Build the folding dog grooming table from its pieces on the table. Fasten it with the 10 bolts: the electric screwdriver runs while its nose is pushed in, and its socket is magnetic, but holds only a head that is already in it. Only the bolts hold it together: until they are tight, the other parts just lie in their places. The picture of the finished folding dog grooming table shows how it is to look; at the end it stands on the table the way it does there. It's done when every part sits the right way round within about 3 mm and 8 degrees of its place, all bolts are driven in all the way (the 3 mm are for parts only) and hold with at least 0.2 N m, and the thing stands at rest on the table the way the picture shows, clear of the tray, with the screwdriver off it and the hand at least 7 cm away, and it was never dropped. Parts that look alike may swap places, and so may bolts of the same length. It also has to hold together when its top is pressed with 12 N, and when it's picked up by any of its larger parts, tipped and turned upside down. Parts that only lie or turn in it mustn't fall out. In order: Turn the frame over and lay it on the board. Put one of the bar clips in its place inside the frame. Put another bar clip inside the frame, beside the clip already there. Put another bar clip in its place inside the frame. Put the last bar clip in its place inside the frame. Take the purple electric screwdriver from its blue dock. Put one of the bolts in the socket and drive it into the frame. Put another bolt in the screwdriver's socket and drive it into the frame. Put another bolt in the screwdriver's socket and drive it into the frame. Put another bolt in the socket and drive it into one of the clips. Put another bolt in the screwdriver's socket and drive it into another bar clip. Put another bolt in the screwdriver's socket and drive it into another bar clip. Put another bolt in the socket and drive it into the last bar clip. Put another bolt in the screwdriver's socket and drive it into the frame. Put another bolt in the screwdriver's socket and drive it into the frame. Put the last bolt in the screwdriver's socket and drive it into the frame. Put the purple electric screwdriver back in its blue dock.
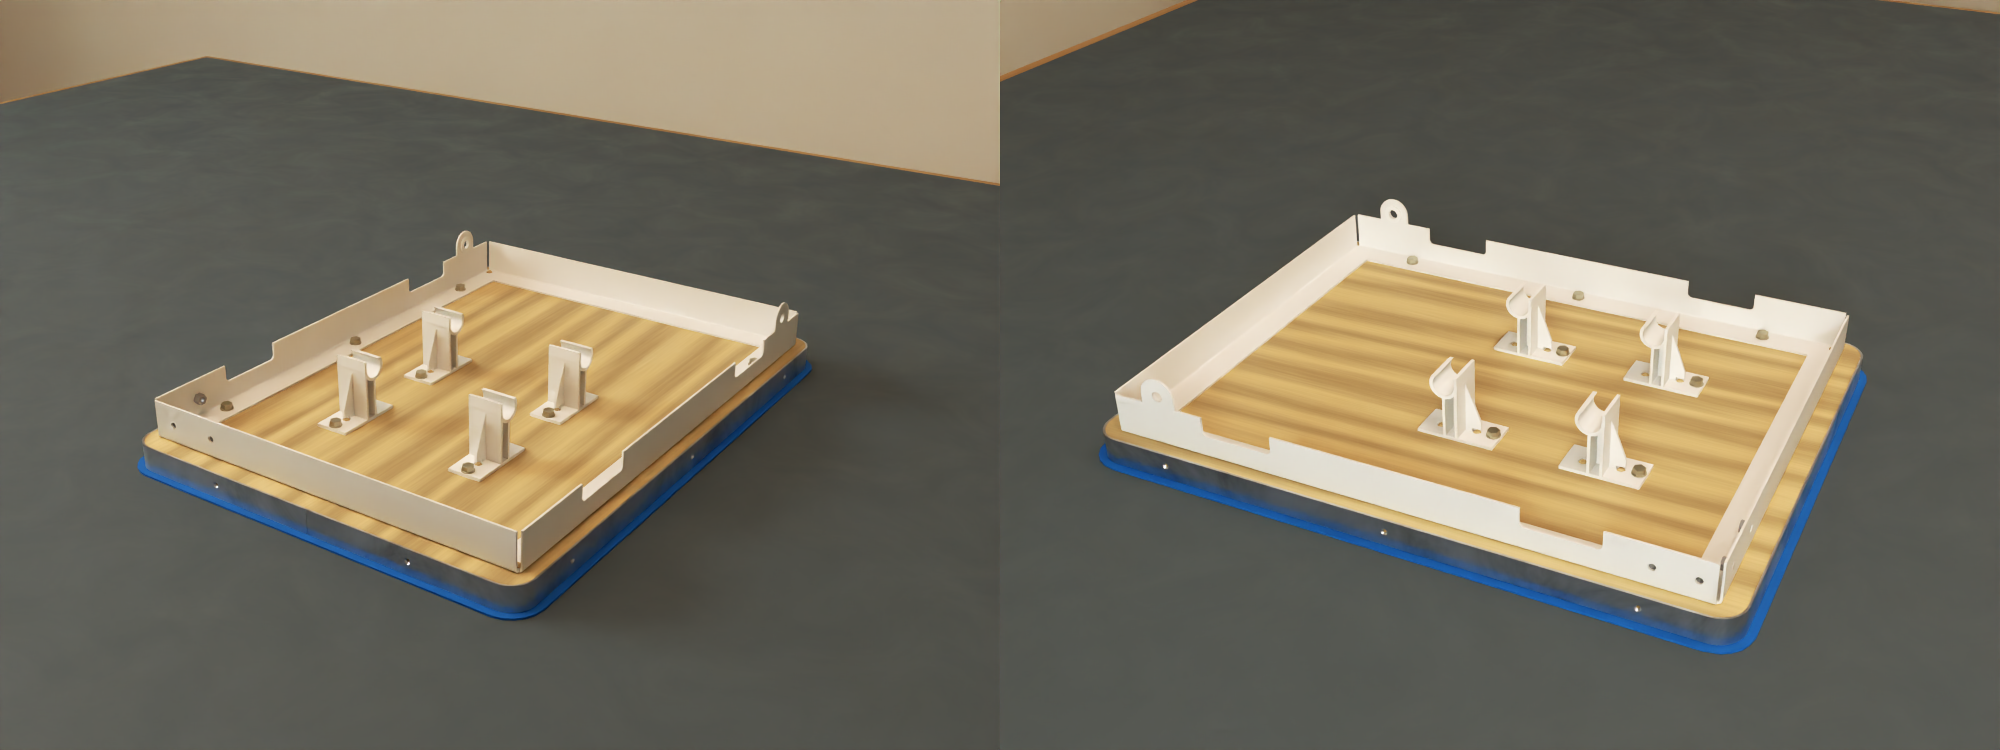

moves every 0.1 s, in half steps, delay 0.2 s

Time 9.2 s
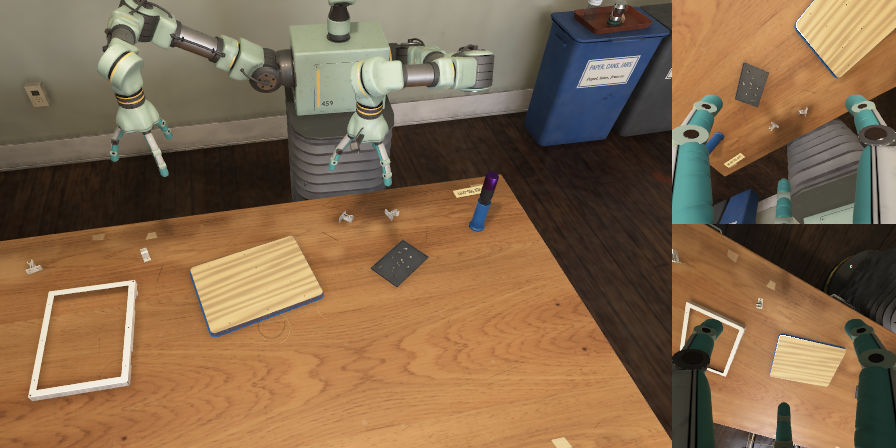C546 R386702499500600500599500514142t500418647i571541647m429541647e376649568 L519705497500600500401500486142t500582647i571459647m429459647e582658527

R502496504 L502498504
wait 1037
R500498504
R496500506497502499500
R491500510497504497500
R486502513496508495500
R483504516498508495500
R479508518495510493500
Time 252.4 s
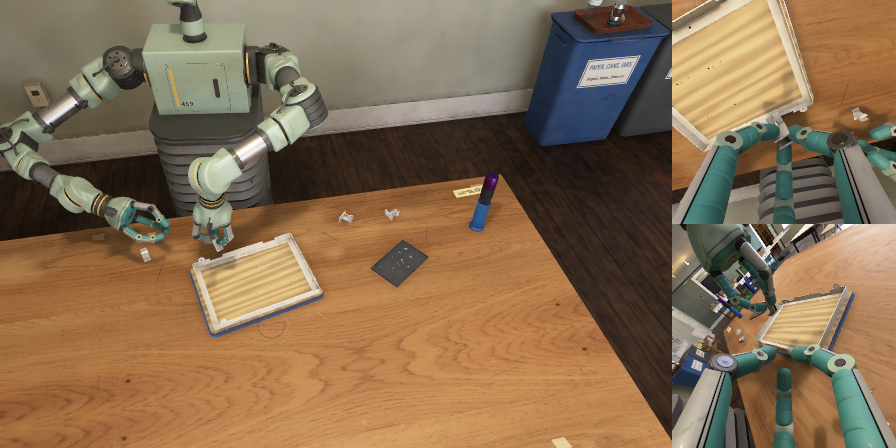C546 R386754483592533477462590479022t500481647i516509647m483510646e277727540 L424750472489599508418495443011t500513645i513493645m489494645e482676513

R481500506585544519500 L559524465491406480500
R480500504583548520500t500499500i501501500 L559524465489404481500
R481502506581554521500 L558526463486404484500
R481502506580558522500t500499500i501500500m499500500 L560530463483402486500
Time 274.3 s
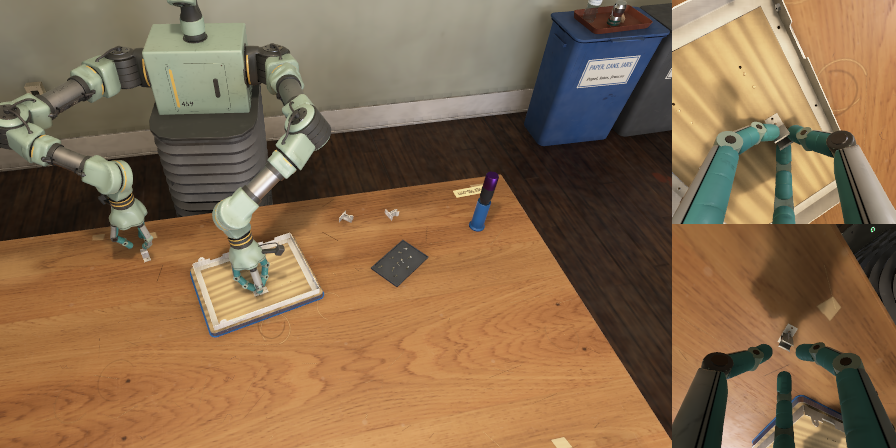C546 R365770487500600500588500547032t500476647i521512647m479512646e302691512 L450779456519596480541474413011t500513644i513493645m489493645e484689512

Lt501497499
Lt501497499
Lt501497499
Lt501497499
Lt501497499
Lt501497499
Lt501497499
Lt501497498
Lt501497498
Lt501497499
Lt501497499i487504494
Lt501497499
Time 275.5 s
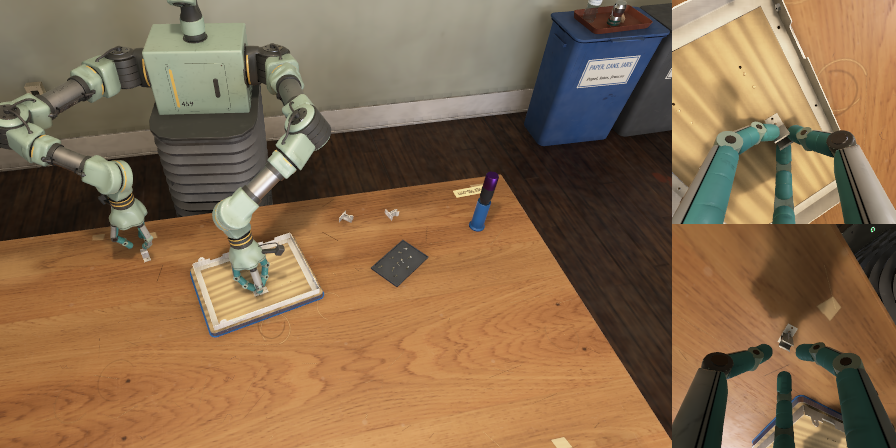C546 R365770487500600500588500547032t500476647i521512647m479512646e302691512 L450779456519596480541474413011t500513644i513493645m489493645e484689512

Lt501497499
Lt501497498i486504493
Lt501497498
Lt501497499
Lt501497499
Lt501497499i487504494
L499498503t501497499m510503495
Lt500499500i494502498m505501498
Lt500501500i500499500m500499500
Lt500502500i501499500m499499500
Lt500503500i502499500m498498500
Lm498499500
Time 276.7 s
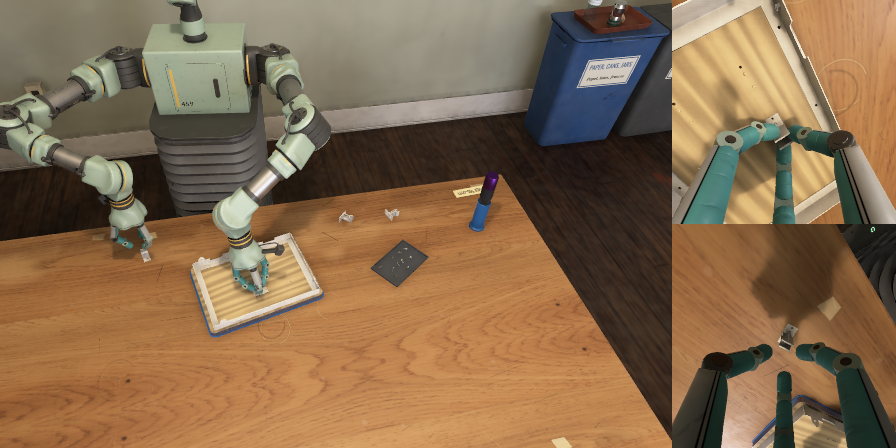C546 R365770487500600500588500547032t500476647i521512647m479512646e302691512 L450779456519596480541474413012t500514645i514492646m489493645e484689512

hold
hold
hold
Lt500506501i505497500m494497501
Lt500507501i505496500m493496501
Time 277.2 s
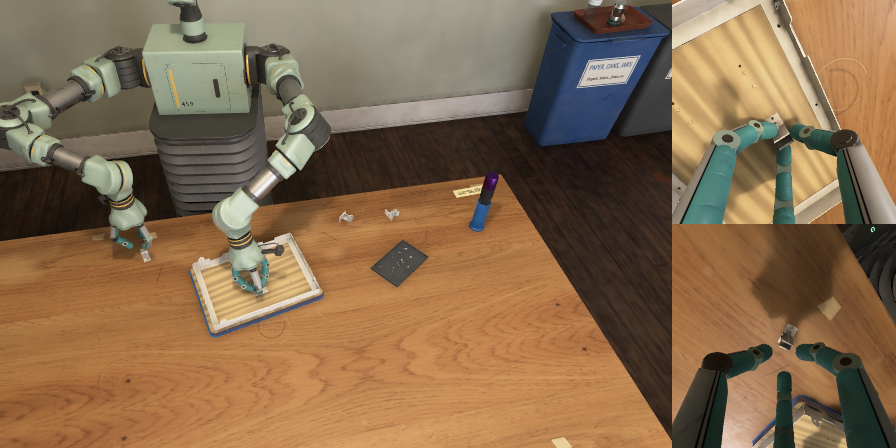C546 R365770487500600500588500547032t500476647i521512647m479512646e302690512 L449779456519596480541474413017t500517645i516491646m486492645e484689512

Lt500506501i505497501
Lt500504501i503498501m496498501
hold
hold
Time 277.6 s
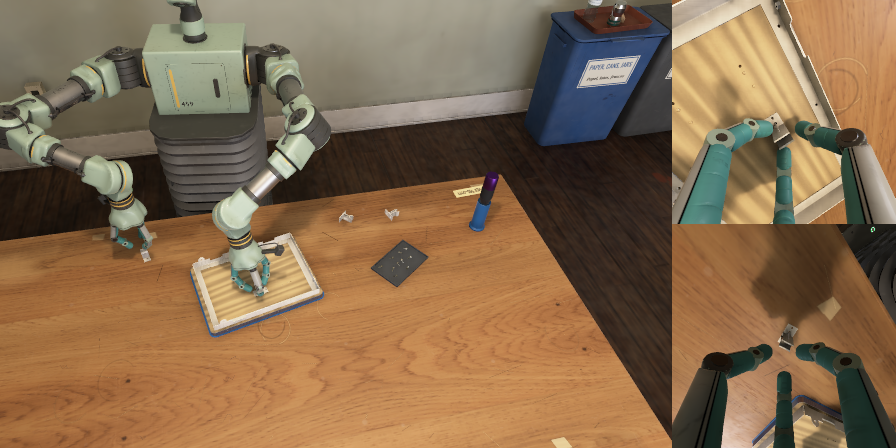C546 R365770487500600500588500547032t500476647i521512647m479512646e302690512 L449779456519596480541474413031t500524646i521488646m479488646e484689512

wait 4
L501494502
L501488502
L501476502
L502462504
L502446504
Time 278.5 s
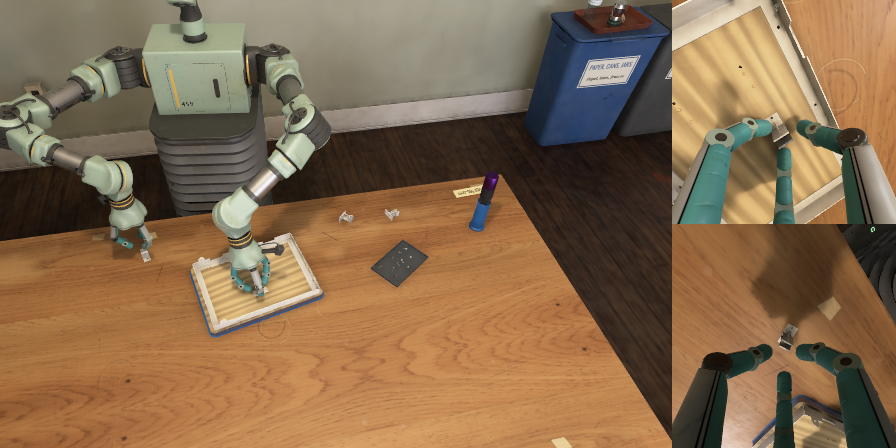C546 R365770487500600500588500547032t500476647i521512647m479512646e302690512 L450778456519596480541474413033t500525647i521488647m478488647e484689512

L502434504e498456505
L502436504
L502448504
L500468504
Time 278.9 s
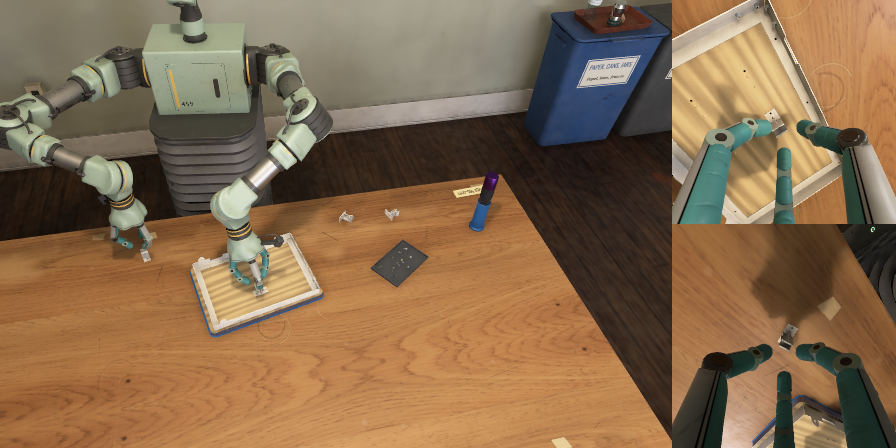C546 R365770487500600500588500547032t500476647i521512647m479512646e302690512 L450769456519596480541474413033t500525647i521488647m478488647e485684513

L502482504
hold
hold
hold
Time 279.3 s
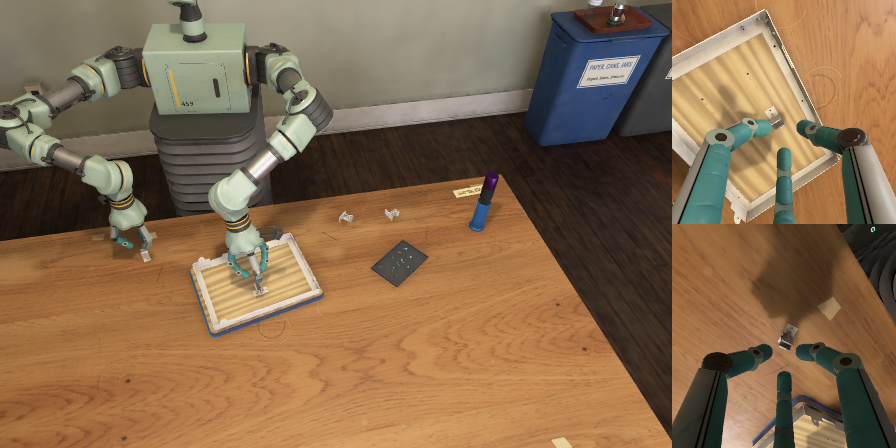C546 R365770487500600500588500547032t500476647i521512647m479512646e302690512 L450764456519596480541474413033t500525647i521488647m478488647e485678514

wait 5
B500501500
B499508502
L501498502 B498520504
B496535507
B495548510
